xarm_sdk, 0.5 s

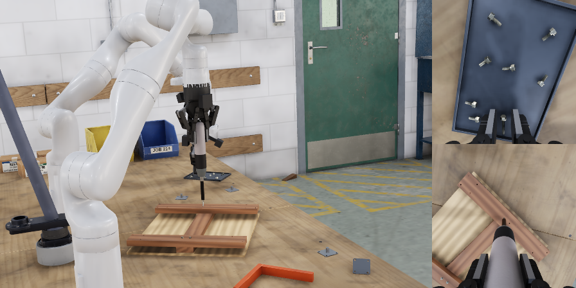R 428 120 249, 0 1 -100, 97 26 0, 32. L 551 572 33, -6 4 -100, -52 -86 0, 15. Camera -75 -1509 584, 31 93 -21, 94 -33 -5
right.set_servo_cartesian([427.7, 119.6, 249.1, -179.9, -0.5, 105.0])
right.set_gripper_position(320)
left.set_servo_cartesian([551.3, 572.0, 32.8, 180.0, 4.0, -31.0])
left.set_gripper_position(145)

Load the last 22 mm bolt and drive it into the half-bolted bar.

right.set_servo_cartesian([427.7, 119.7, 250.2, -179.9, -0.6, 105.0])
right.set_gripper_position(223)
left.set_servo_cartesian([541.6, 578.5, 42.0, 179.9, 9.8, -31.1])
